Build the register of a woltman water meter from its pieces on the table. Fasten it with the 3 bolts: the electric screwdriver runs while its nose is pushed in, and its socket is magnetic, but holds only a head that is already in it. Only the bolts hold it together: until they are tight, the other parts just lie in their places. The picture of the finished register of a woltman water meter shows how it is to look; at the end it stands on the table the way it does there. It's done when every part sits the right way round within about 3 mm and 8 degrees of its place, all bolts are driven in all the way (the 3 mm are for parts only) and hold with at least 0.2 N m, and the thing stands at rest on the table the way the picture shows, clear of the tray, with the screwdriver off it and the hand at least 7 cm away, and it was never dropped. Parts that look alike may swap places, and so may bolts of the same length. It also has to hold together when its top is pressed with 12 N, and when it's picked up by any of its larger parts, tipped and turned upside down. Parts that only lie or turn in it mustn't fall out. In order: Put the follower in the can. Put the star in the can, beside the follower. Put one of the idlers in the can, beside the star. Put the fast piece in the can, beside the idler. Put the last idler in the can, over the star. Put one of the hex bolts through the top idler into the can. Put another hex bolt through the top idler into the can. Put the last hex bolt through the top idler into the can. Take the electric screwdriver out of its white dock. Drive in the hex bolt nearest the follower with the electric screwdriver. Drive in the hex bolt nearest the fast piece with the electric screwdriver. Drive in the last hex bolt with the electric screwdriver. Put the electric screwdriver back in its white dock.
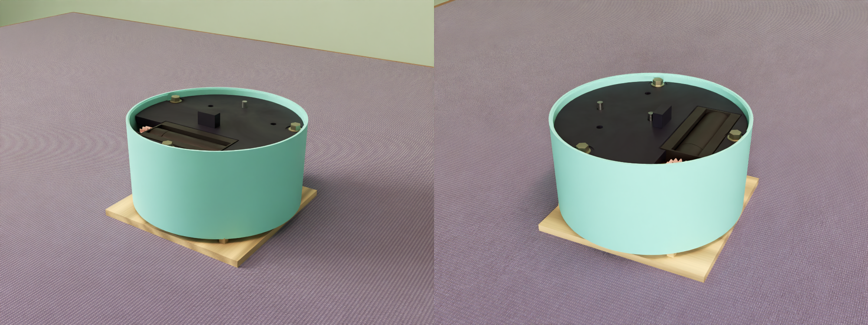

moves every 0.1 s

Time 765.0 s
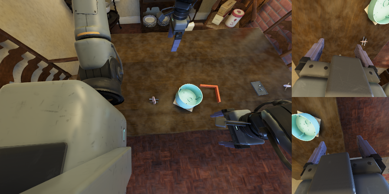C569 R572605256500600500508500400094e534511192 L533599367500600500508500400094e460516363 E586569

hold
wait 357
R500497500 L500497500
R500491500e500491500 L500491500e500491500
R500485500e501484500 L500485500e500484501
R501480500e501478500 L500480500e500478501
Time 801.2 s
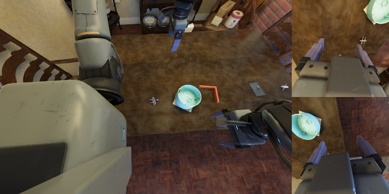C569 R572605256500600500508500400094e534512191 L533598367500600500508500400094e460517363 E586569

R500476500e501475500 L500476500e500475500
R500470500e501470500 L500470500e500470501
R500468500e501466500 L500468500e500467502
R500467500e503463501 L500467500e501464503
R500467500e506461501 L500467500e501462506
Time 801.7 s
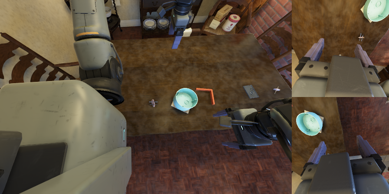C569 R572601256500600501508500400094e532510191 L533594367500600500508500400094e460514361 E586569

R500469501e508460501 L500469500e501462508
R500472500e510461502 L500472500e501463511
R500475500e512463502 L500475500e502465512
R500480500e513466502 L500480500e502469513
R500487500e513472502 L500487500e501475514
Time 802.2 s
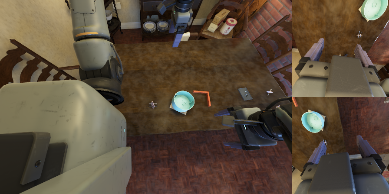C569 R572599256500600501508501400094e531509191 L533592367500600500508500400094e460513360 E586569

R500494500e512480502 L500494500e501483513
Re510488502 Le501490510
hold
hold
hold
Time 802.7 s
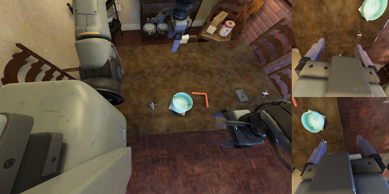C569 R572606256500600500508500400094e534511192 L533599367500600500508500400094e460516363 E586569

hold
hold
B500500502
B500499507
B501497513
